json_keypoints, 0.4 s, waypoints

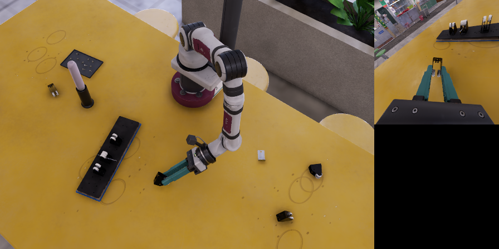R 366 170 810, 77 -45 -46, -63 -63 -45, 22. Camera 673 495 1875, -41 -32 -85, -62 79 0
{"arm": {"points": [274.1, 223.4, 865.0, 379.5, 183.1, 819.3, 353.1, 156.8, 800.6]}}

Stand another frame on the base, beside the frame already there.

{"arm": {"points": [292.1, 232.2, 869.8, 388.9, 177.4, 823.7, 376.4, 171.8, 808.6]}}
